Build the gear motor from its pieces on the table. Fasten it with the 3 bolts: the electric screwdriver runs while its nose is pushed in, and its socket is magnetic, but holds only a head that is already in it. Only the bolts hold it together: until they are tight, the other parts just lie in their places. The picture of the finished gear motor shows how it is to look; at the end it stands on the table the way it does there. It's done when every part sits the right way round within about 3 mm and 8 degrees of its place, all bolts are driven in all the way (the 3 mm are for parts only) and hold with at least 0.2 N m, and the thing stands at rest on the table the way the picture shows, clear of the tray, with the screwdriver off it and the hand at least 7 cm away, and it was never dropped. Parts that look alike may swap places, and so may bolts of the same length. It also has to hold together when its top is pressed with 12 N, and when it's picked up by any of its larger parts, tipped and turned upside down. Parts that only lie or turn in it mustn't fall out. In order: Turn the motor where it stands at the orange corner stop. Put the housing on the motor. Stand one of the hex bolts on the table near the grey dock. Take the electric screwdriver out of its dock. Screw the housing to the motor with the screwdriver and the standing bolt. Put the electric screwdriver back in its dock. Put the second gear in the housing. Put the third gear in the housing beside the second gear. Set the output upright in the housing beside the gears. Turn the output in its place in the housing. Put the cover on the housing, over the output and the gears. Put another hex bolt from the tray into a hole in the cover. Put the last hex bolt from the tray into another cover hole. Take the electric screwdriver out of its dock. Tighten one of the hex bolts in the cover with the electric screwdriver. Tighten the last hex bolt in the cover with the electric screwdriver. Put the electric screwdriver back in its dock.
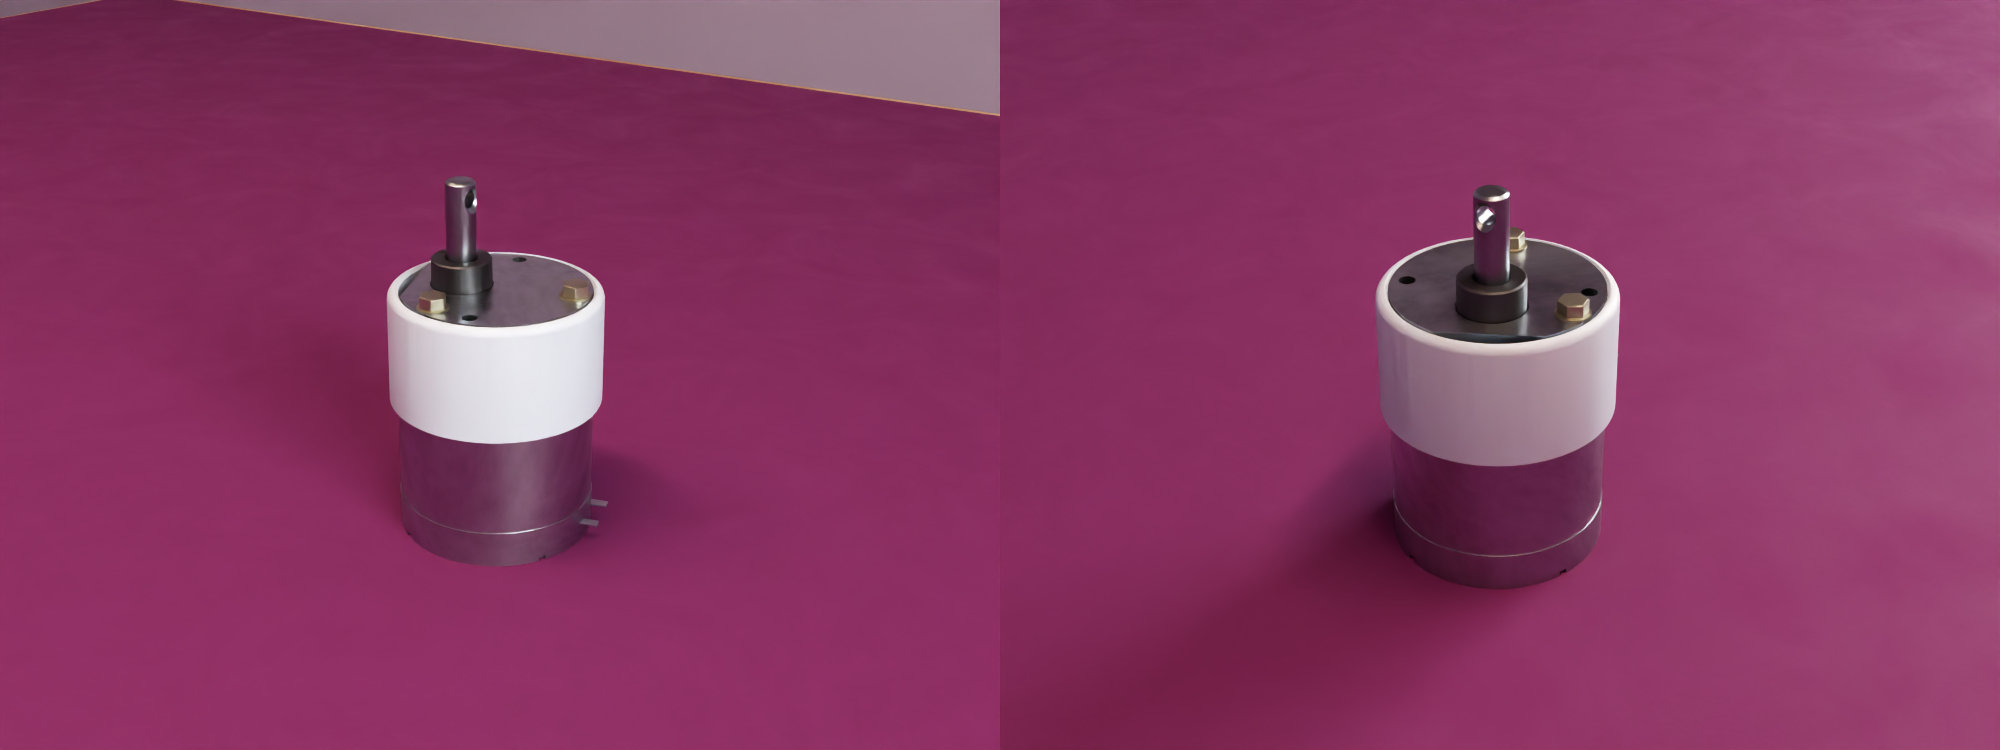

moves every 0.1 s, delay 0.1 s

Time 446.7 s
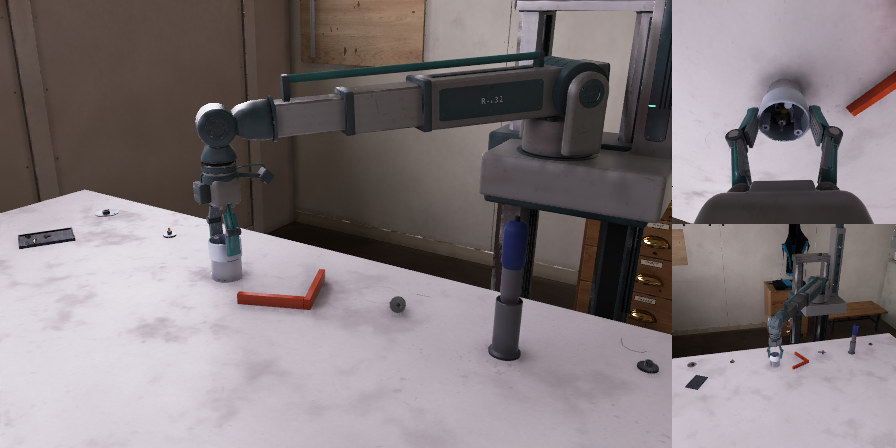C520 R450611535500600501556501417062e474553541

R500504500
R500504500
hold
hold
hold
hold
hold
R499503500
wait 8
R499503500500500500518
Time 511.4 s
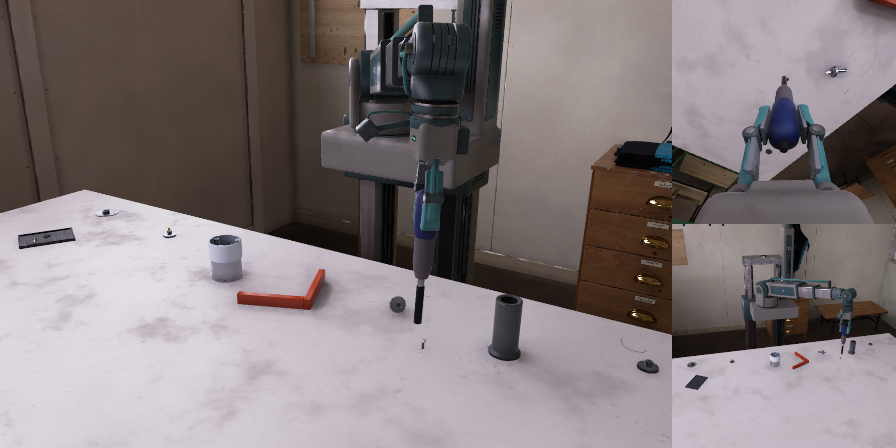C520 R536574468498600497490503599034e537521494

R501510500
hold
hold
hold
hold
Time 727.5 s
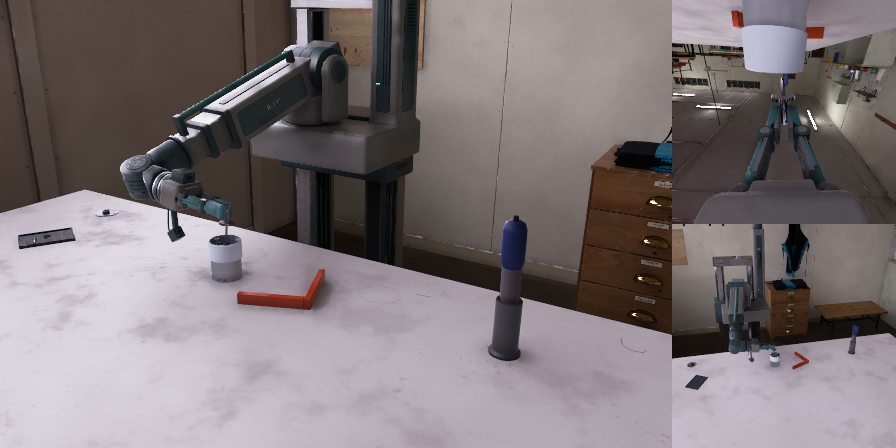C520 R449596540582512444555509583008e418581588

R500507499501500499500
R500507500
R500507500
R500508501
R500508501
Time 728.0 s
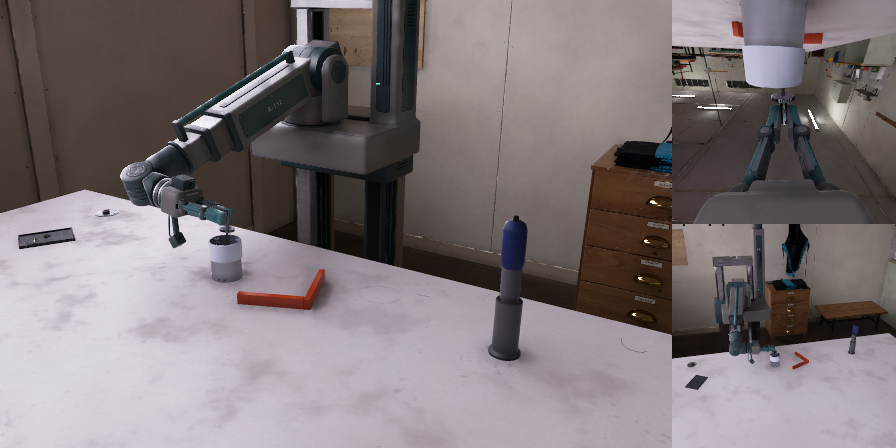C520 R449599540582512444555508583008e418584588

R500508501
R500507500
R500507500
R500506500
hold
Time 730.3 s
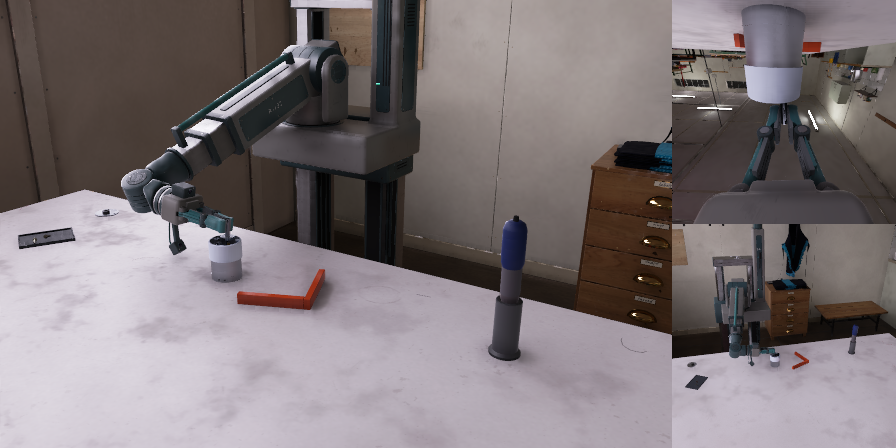C520 R449603540582512444555508583008e418587588

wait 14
R500501500
hold
hold
R500501500
hold
R500502500
hold
hold
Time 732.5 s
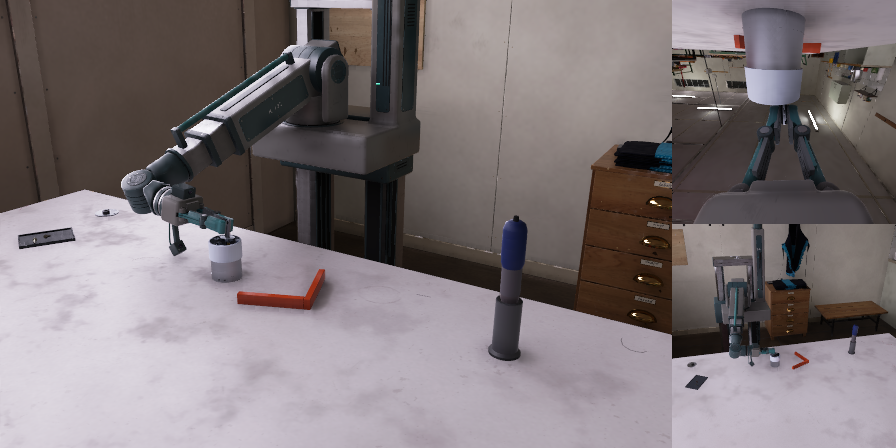C520 R449604540582512444555508583008e418587588

R500501500
hold
R500501500
R500501500
R500502500
hold
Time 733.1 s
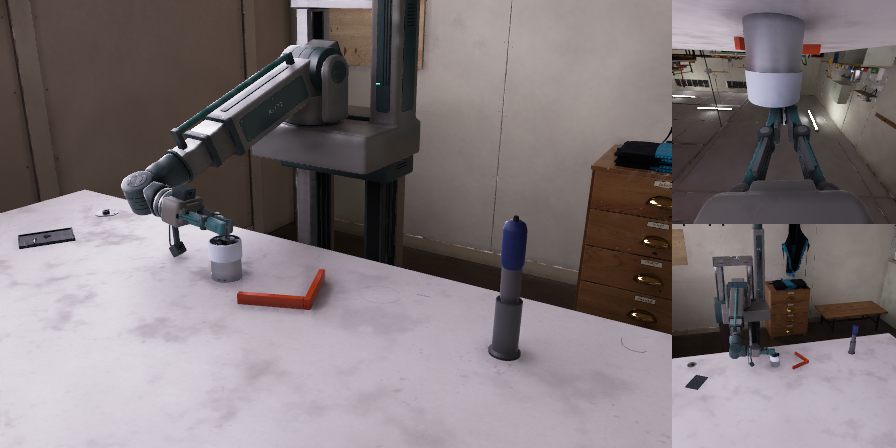C520 R449604540582512444555508583008e418588588

hold
R500501500
hold
R500502500
hold
hold
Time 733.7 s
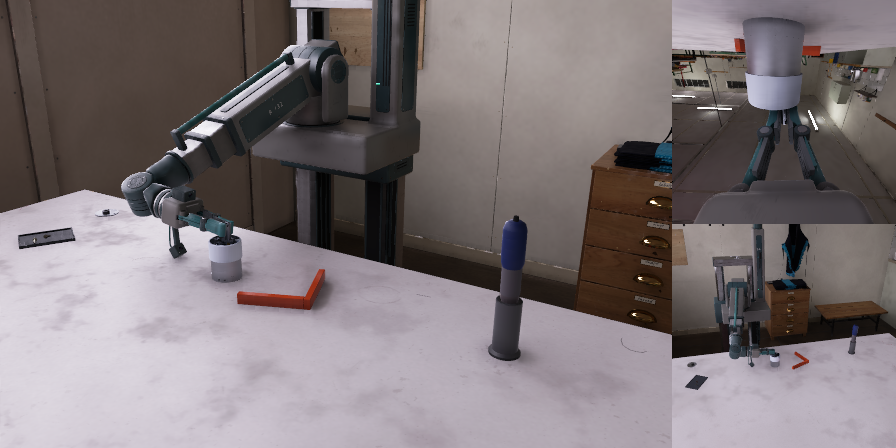C520 R449605540582512444555508583008e418589588

hold
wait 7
R500501500500500500514
hold
hold
hold
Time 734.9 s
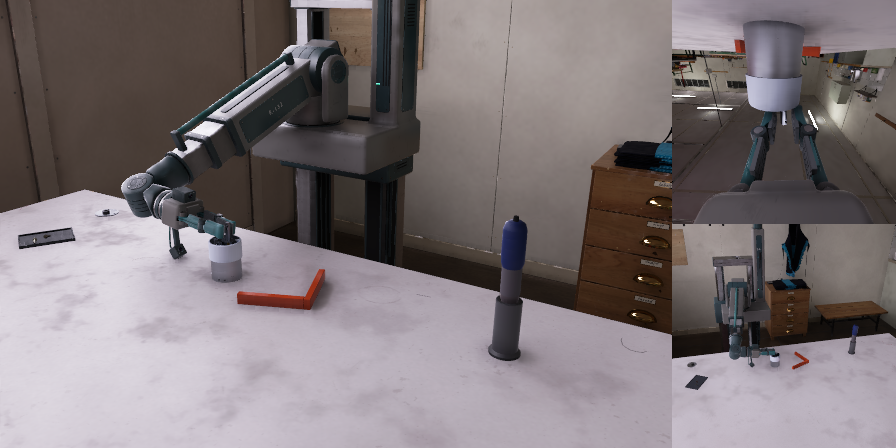C520 R449605540582512444555508583023e418589588

hold
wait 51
R500495500
R500487501
R501479501500500501500
R501476502499499503500
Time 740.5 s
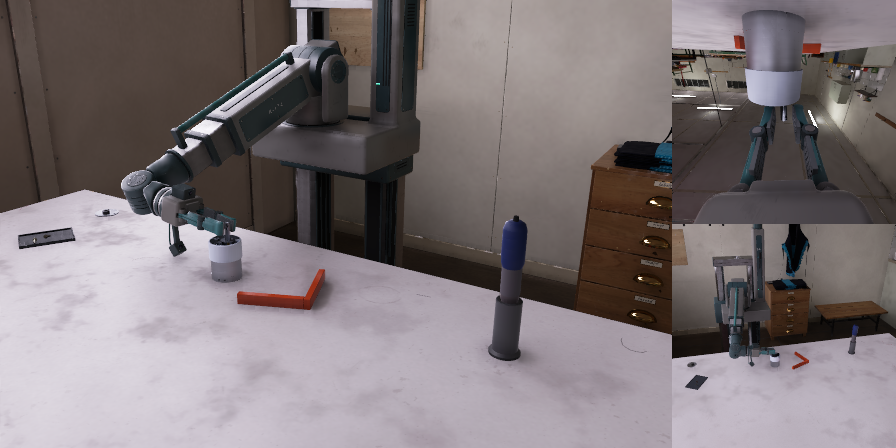C520 R449603540582512444555508583022e418588588

R501480502498498508500
R501487501497496513500
R501493500496494518500
R501496500495493520500
R501497500494492521500
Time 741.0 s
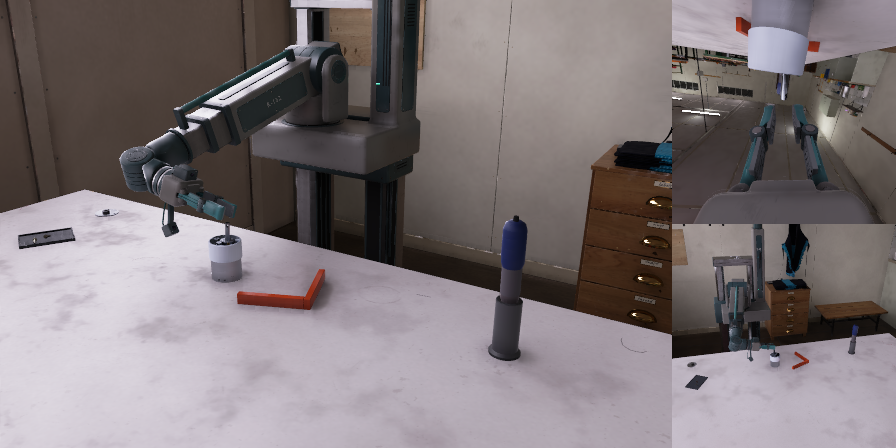C520 R450596541582524448548519585022e419577588

R501497500494491521500
R501497499494490521500
R501497500495490521500
R501497500495490521500
R501497500495490521500
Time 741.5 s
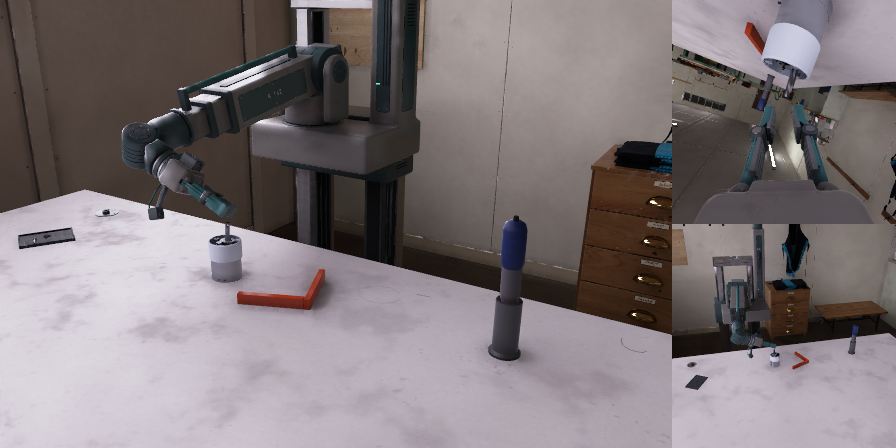C520 R450595541577547457525541588022e422564583

R501498499495489520500
R501498499495488520500
R501497499495488520500
R502497500495487520500
R502498500496487519500
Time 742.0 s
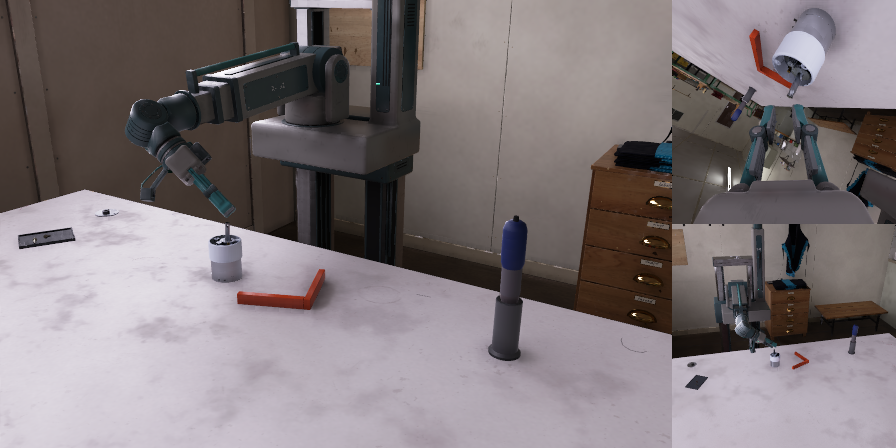C520 R450594540568564464498550587022e426556580

R502498500496487519500
R502498499496486519500
R502498499497486519500
R502499498497485518500
R502499499497485518500
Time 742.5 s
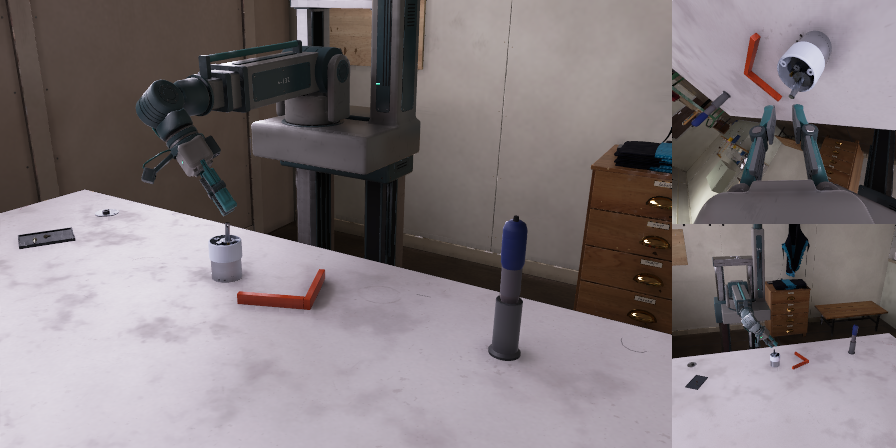C520 R451593540552581473464549579022e435546576

R502499499497485518500
R502499499498485518500
R502500499499484517500
R501500498499484517500
R501501499499483517500
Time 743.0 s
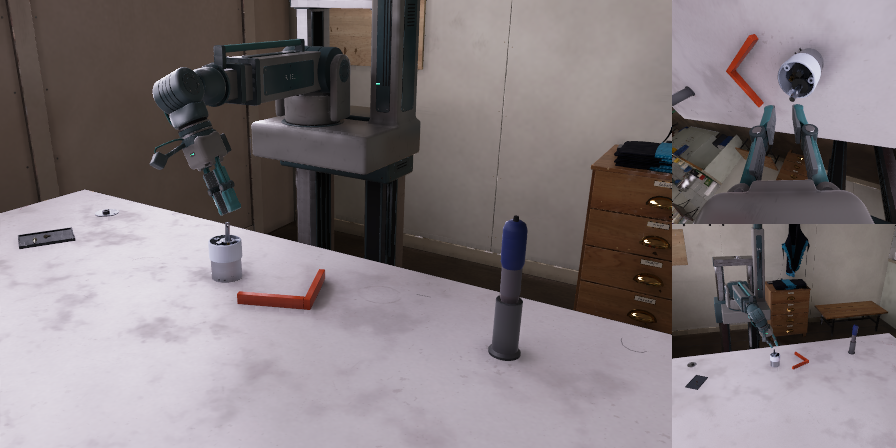C520 R452593540535592481435538565022e443541572

R501501499500483517500
R501502499501483517500
R500502499501483517500
R500503499501483516500
R500504500502483516500
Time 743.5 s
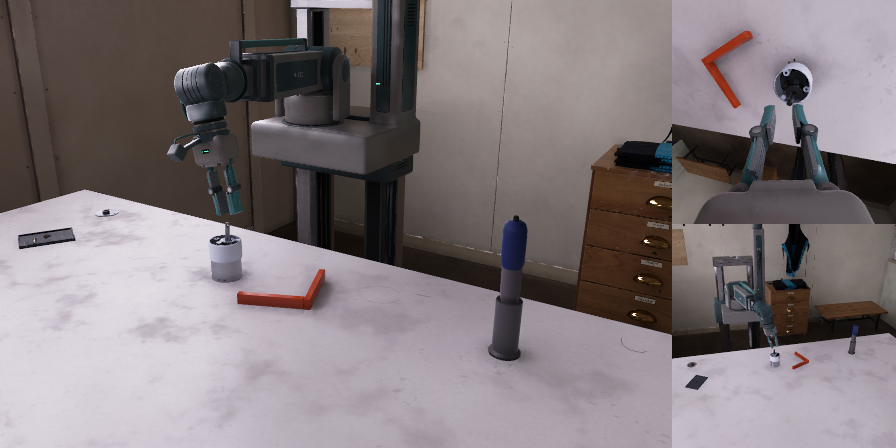C520 R452594539515598488413519546022e453539569

R500504500503483515500
R500504500503484515500
R499504500503486512500
R499506500502490509500
R499507500501494505500
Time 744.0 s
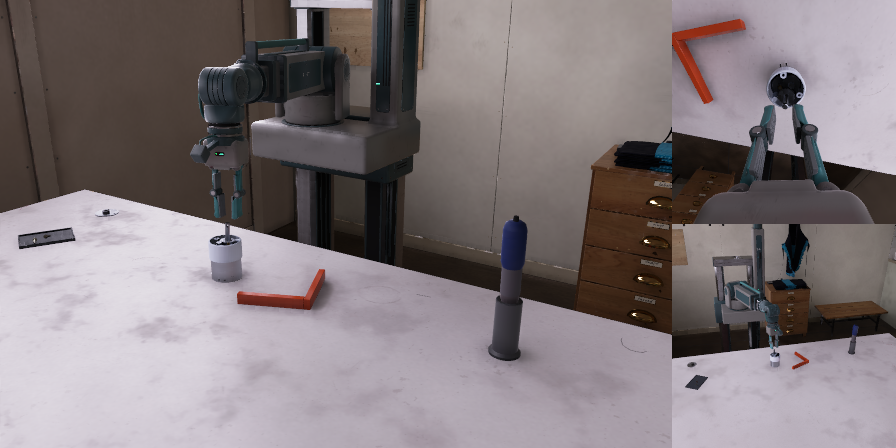C520 R452596539498600493403499525022e461540567

hold
R500502500500499501500
hold
hold
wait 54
R500501499502500500500
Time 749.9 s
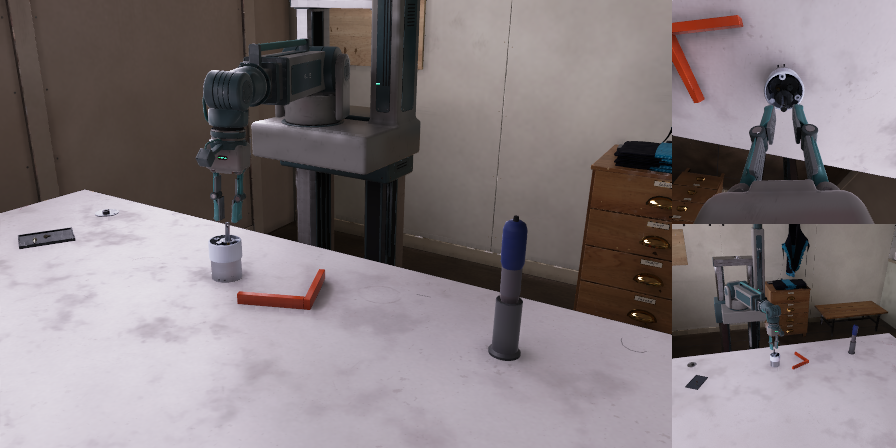C520 R452597539495600493403497523022e462541567

R499502497503500501500
R499504497503500501500
R498505498
R499507500
R499509500
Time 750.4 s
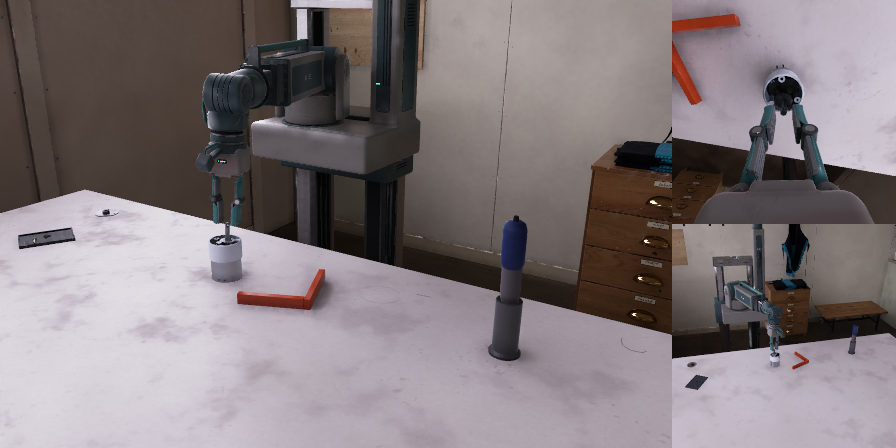C520 R451599538495600496403496523022e462543564

R499511500
R500510500
R500508500
R500506500
R500504500
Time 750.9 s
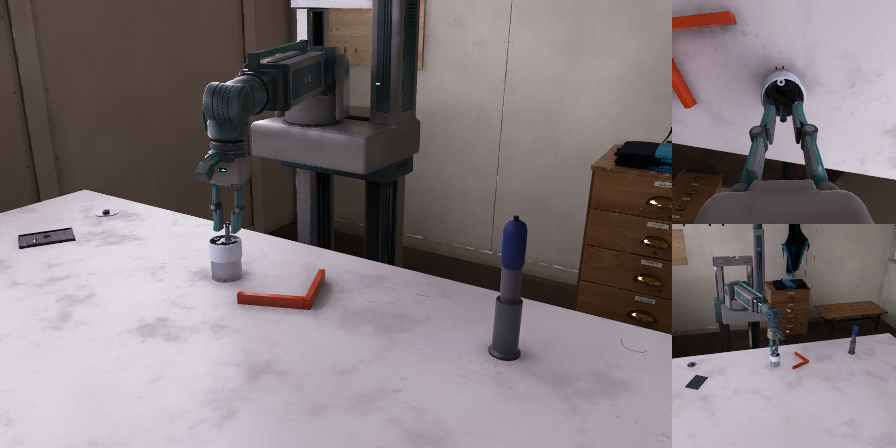C520 R451603538494600496403496523022e462546564

hold
hold
R500500500501500500478
hold
hold
hold
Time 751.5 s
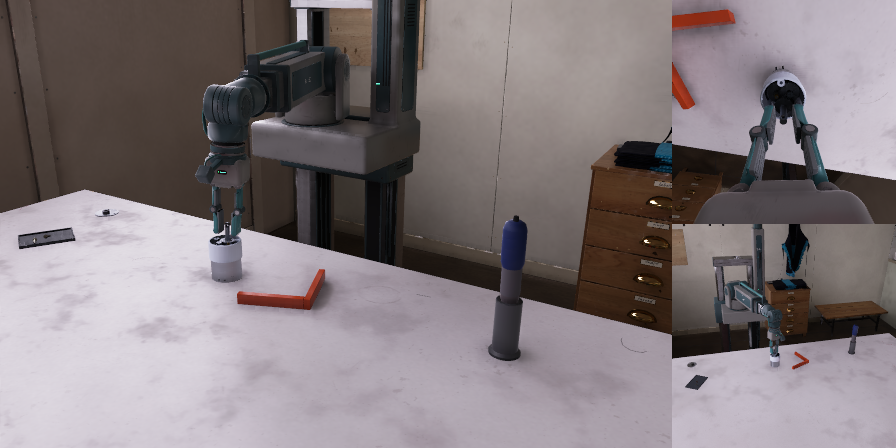C520 R451603538494600496403495523020e461546564

hold
hold
hold
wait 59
R500500500499500500500
R500501501
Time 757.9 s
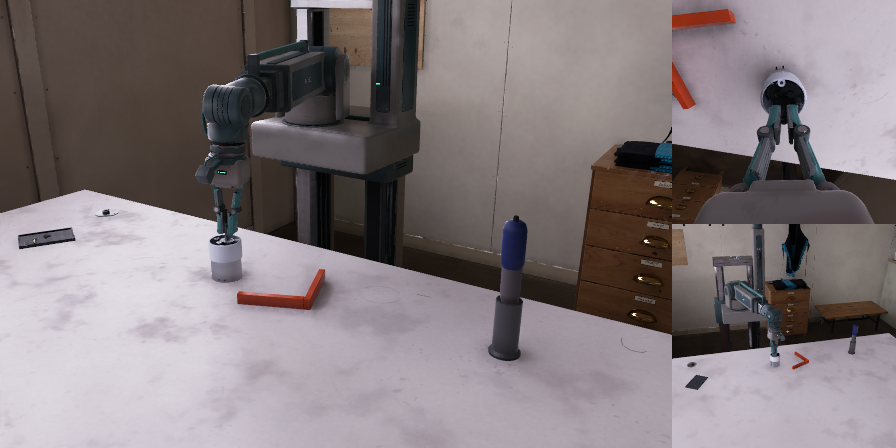C520 R451603538495600497403496523008e461546564

R500501501498500500500
R500501501498501500500
R500500501498509500500
R500500500498520499500
R500500500498528499500
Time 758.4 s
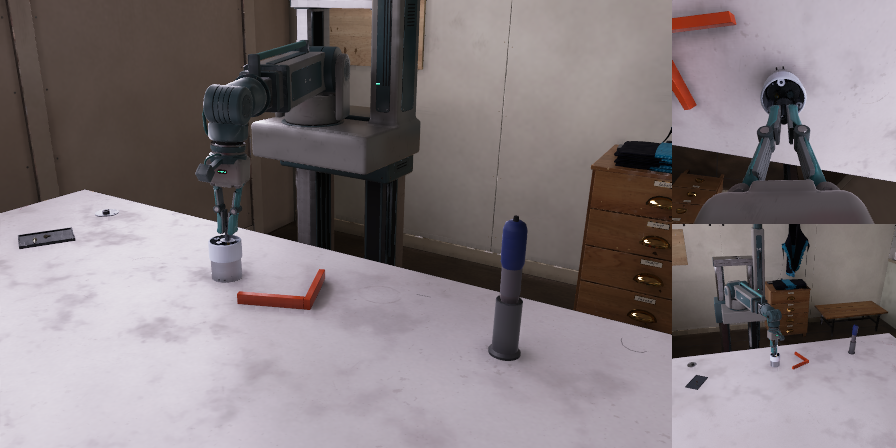C520 R451603539495600494404497528008e462546566

R500500500498530498500
R500500500498522499500
R500500500499512499500
hold
hold
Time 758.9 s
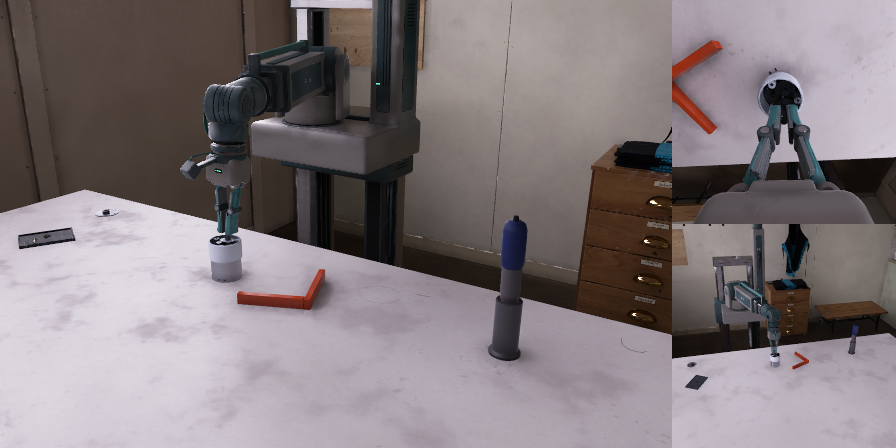C520 R451603539495600494418499557008e462546566

hold
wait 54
R500501499502500499500
R499501499503500497500
R499501498503500497500
R499501499503500497500
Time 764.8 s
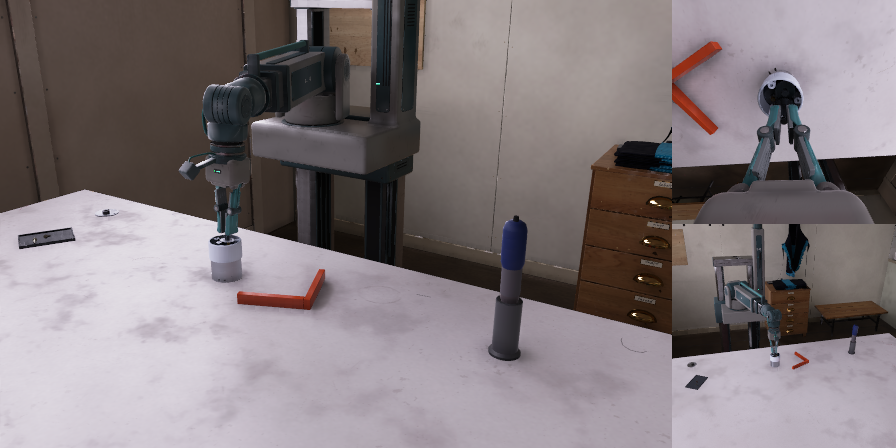C520 R451603538497600496418500557008e460546564

R500502499503500497500
R500502499
hold
hold
hold
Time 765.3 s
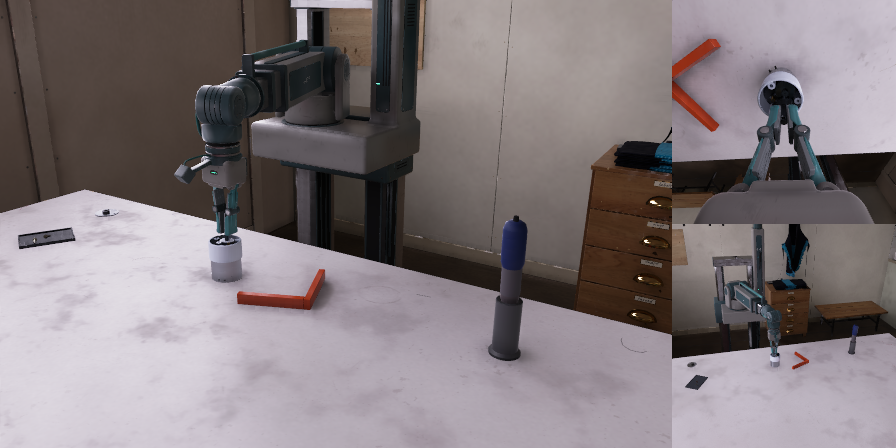C520 R451603538500600499418500557008e459546562

hold
R500502499
hold
hold
hold
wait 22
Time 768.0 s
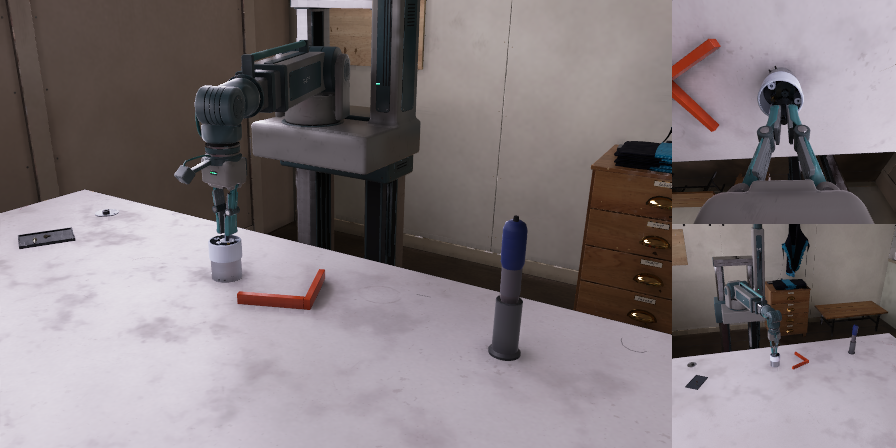C520 R451603538500600499418500557008e459546562

hold
hold
hold
hold
hold
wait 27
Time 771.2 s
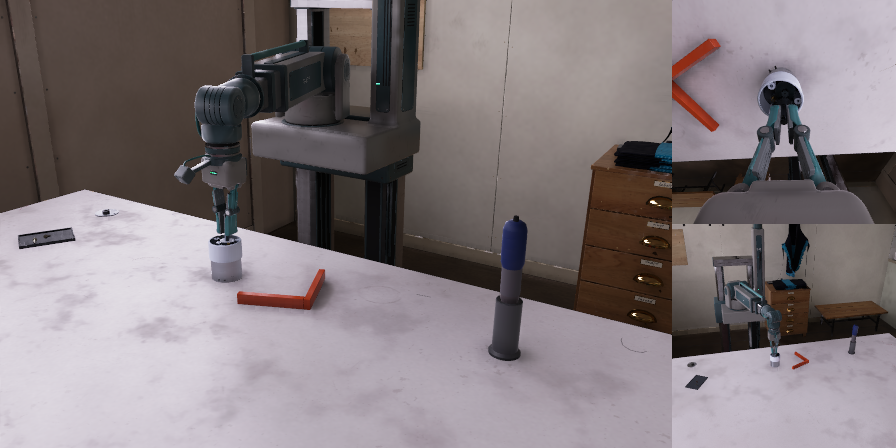C520 R451603538500600499418500557008e459546562

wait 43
R500501500499500500500
R501500500498500501500
R501500501497500502500
R501500501497498503500
R501500501498483503500
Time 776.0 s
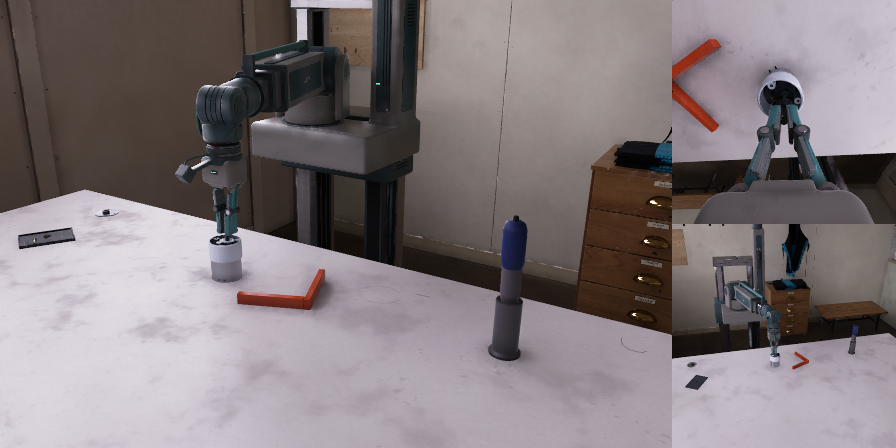C520 R451603538498600497418500557008e460546564

R500500501500464503500
R500500501502449503500
R500500501503443504500
R500500500504442504500
R500500500504442504500
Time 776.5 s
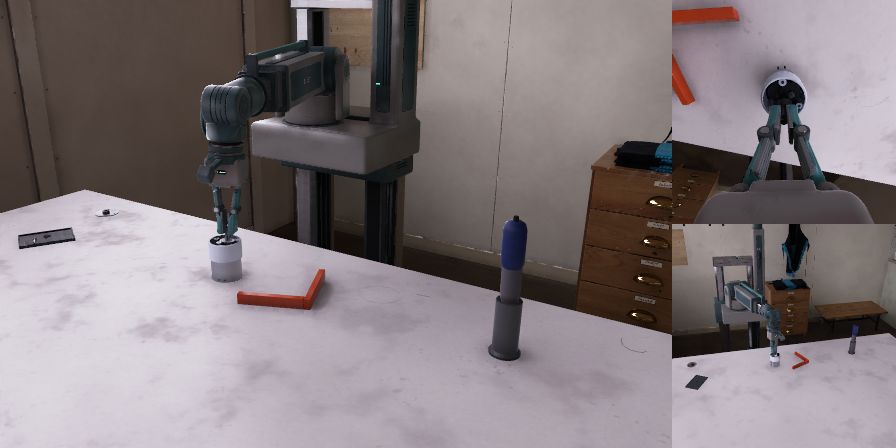C520 R451603539496600496400496502008e461546565

R500500500504442504500
R500500500503442504500
R500500500503442504500
R500500500503441504500
R500500500503441504500
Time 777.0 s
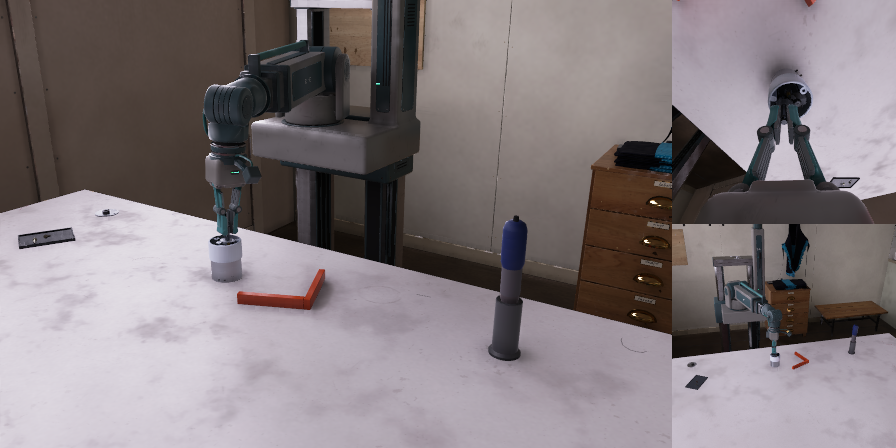C520 R451603538494600496434493426008e462546565

R500500500503441504500
R500500500503442504500
R500500499504442504500
R500500499503442504500
R500500499503442504500
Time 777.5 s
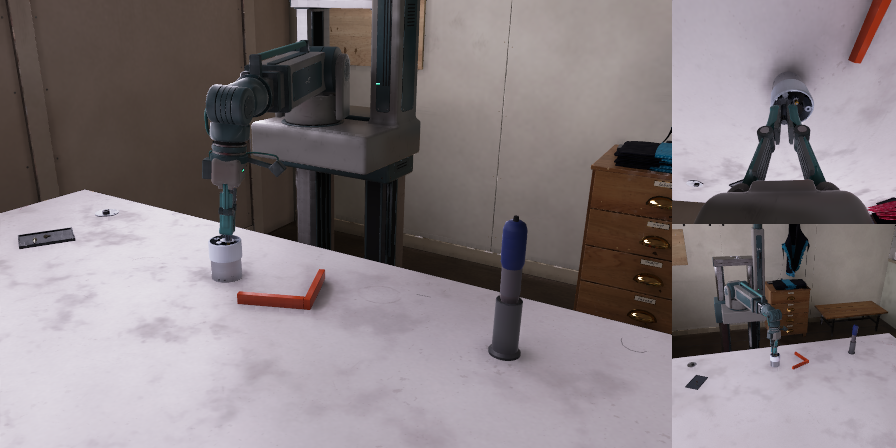C520 R451603538492600494514495401008e462546566

R500500499503442504500
R500500499503443504500
R500500499502458503500
hold
R500500500
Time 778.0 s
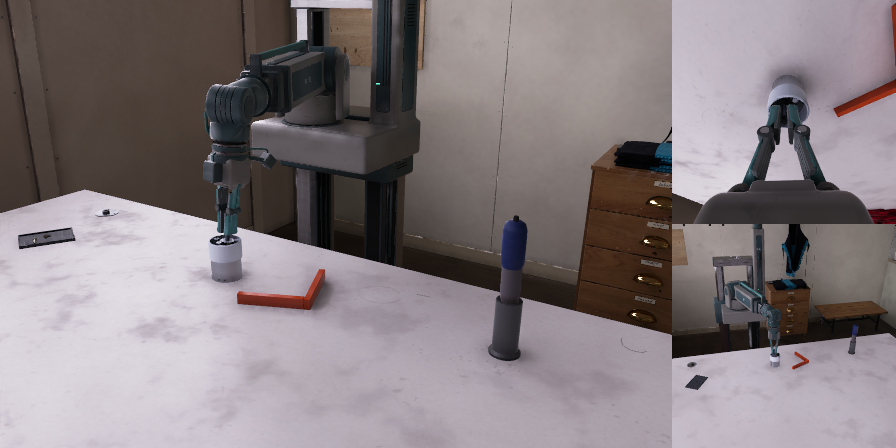C520 R451603538492599492579501439008e462546566

hold
hold
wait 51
R500500500500499499500
R499500499501499498500
R499500498502499498500
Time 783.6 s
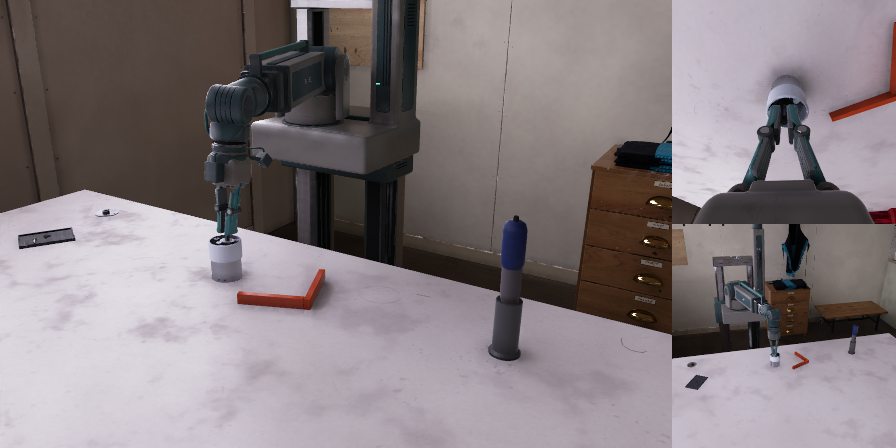C520 R451603538493599492581501441008e462546567

R499501498503499498500
R499501498503499498500
R499501498502499498500
R499502499501499498500
R500502499
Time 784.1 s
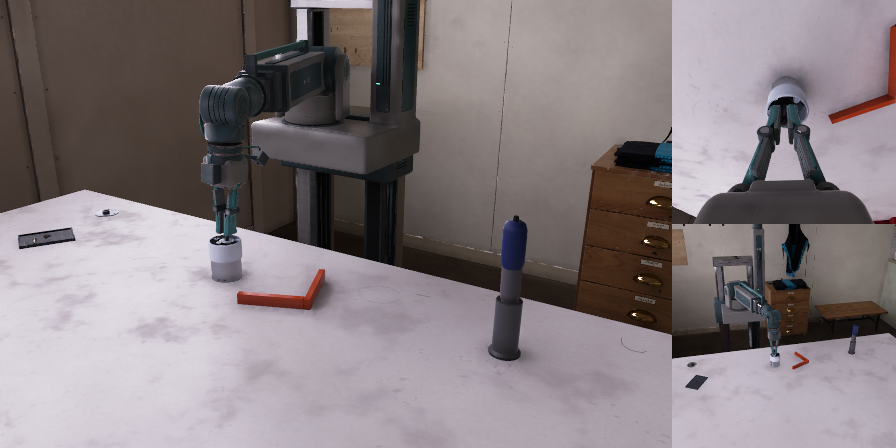C520 R451603538496600496582501443008e460546563

hold
hold
hold
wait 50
R500502499500500500515
R500502499500500500510
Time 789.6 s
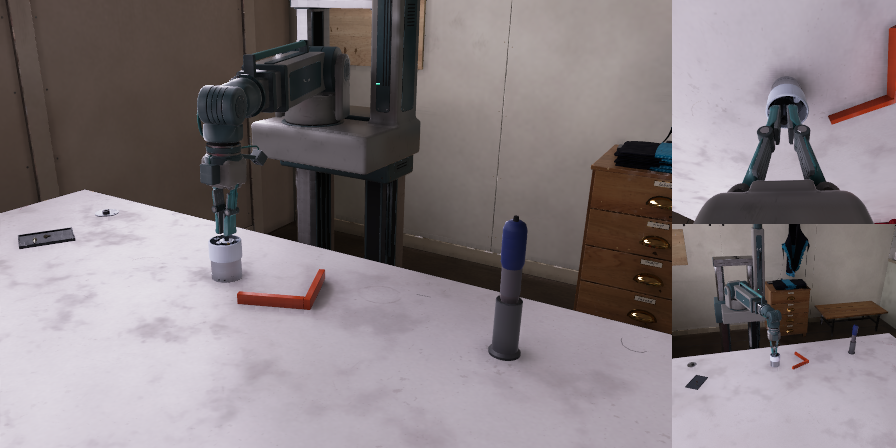C520 R451603538497600496582500443008e459546563

hold
hold
hold
hold
hold
hold
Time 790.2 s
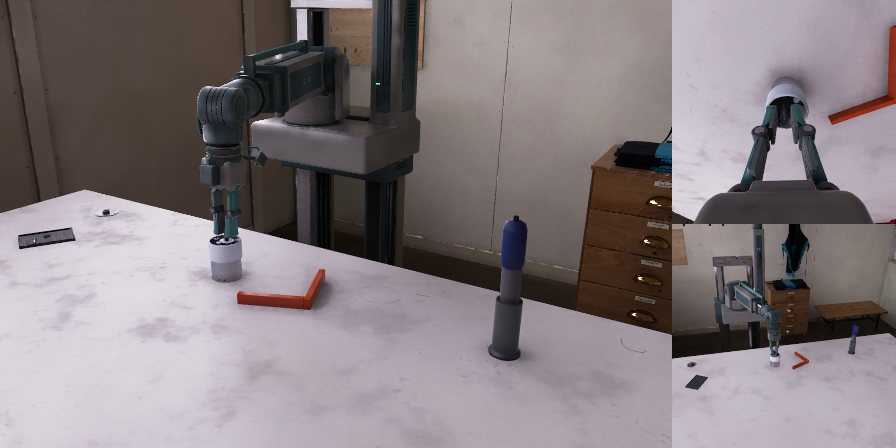C520 R451604537497600496582500443018e459547563

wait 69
R500496500
R500489500
R498481499500501500500
R494476497500504500500
R483477501500508500510
R468479509500513500500
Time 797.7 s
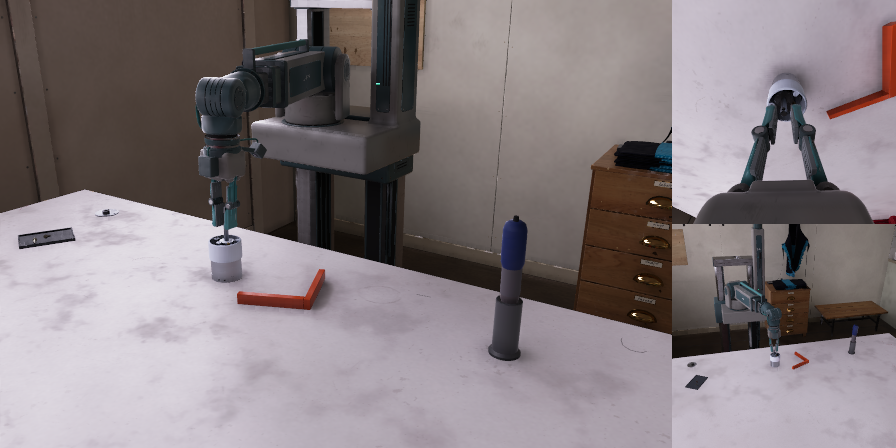C520 R450599537497600496581500442018e459542563

R455485521501516499500
R448490530501517499500
R447496537501516499500
R448500540501515500500
R449503542500514500500
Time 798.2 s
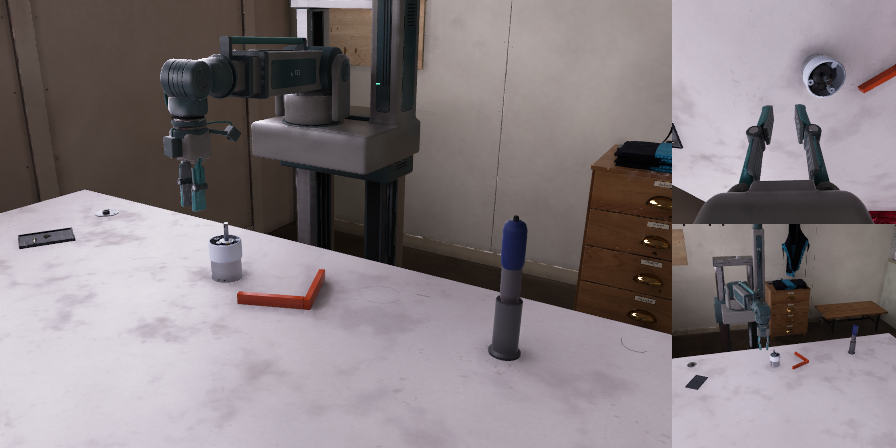C520 R433592545498600498567500426028e444537569

R450504543500514500500
R452506545501514500500
R453507545501513500500
R454509545501513500500
R455510545501513500500
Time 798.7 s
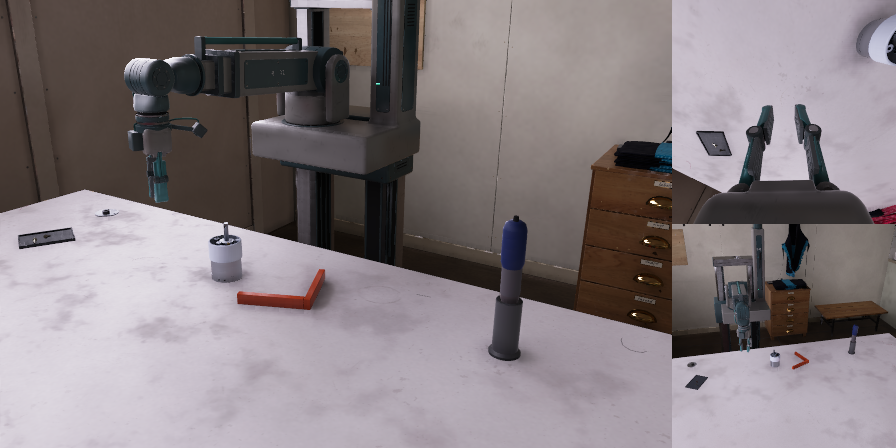C520 R411594564498600498550500414028e427539584

R455510545501513500500
R455510545501513500500
R455510546501513500500
R456512547500513500500
R457513547500513500500
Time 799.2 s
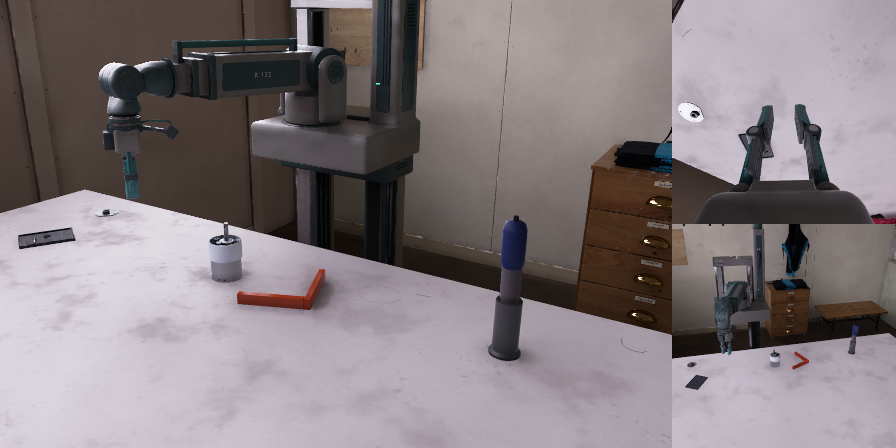C520 R390599585499600499531500405028e408543602

R458514547501513500500
R459515548501514500500
R460517548501514500500
R461519549501514500500
R462520550501515500500
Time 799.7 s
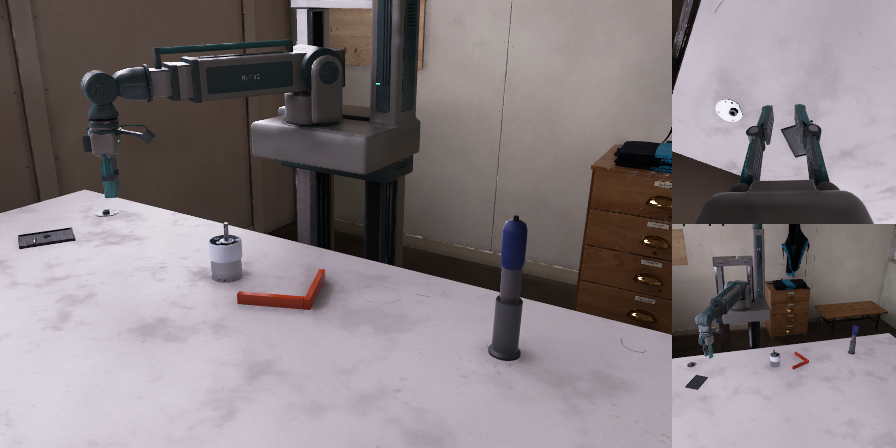C520 R373605603500600499513499401028e396547615

R468523549501516500500
R477525546500516500500
R487526536500513500500
R495524522500509500500
R499518510
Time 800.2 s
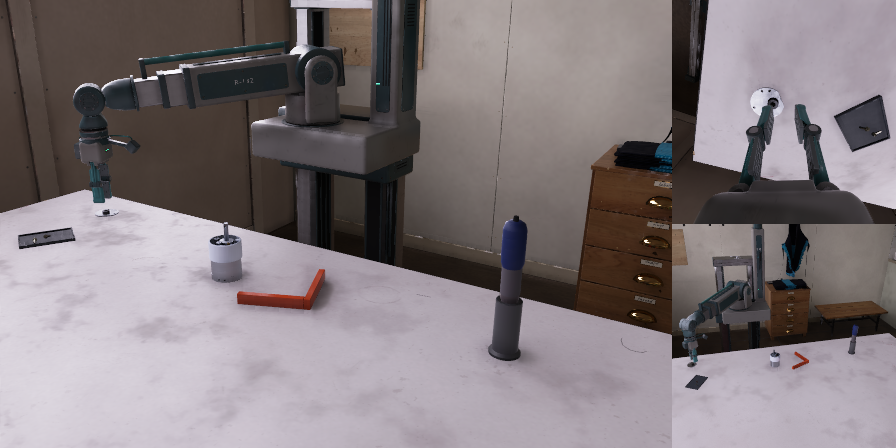C520 R360616624501600499489499401028e384557632

R501510503
hold
hold
R500500500
hold
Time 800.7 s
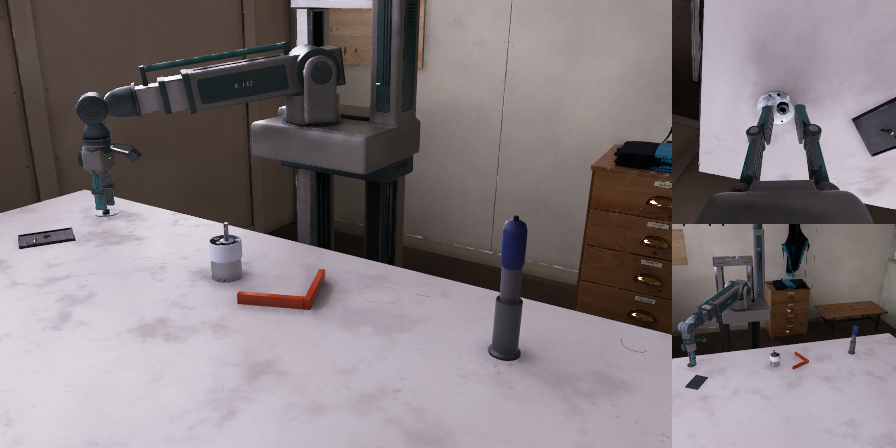C520 R360619625500600500486500401028e384559633

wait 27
R500501500
R500503501500500501500
R499504502
R500505502
R500506501
R500507500
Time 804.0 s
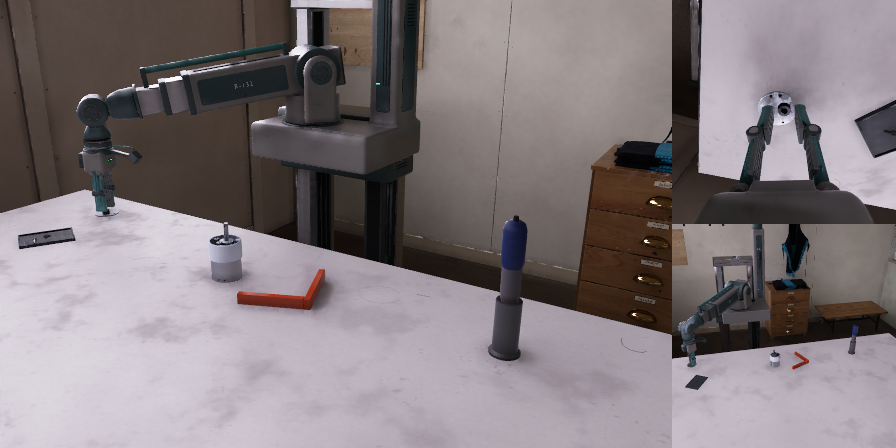C520 R360621626500600500486500401028e384560633

R500508500
R500507500
R500505500
hold
hold
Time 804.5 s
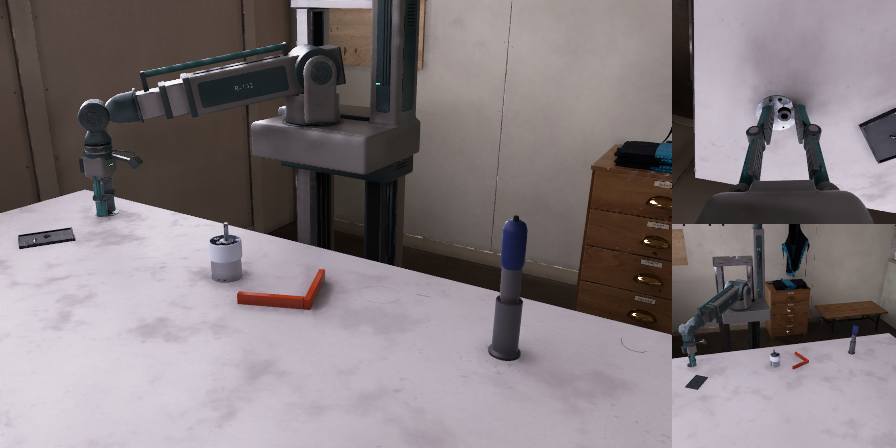C520 R360623626500600500486500401028e384562633

R500501500500500500490
R500501500500500500490
R500501500500500500490
R500501500500500500482
hold
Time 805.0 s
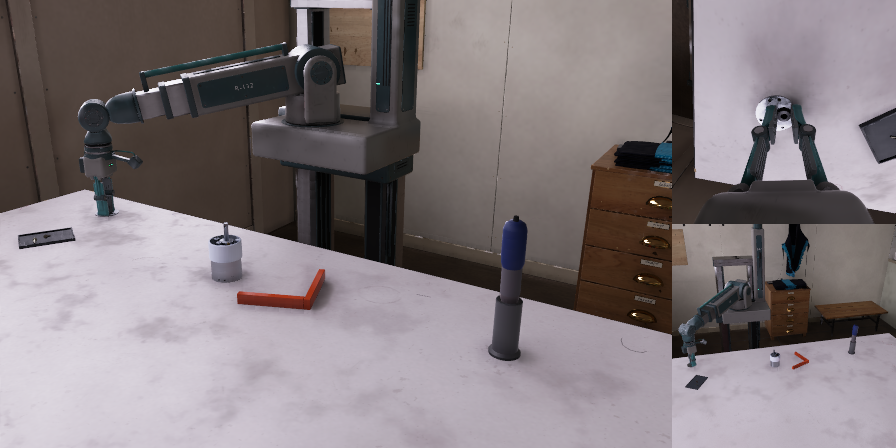C520 R360623626500600500486500401018e384562633

hold
hold
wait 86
R500500499
R499496499500502500500
R499491498500505500500
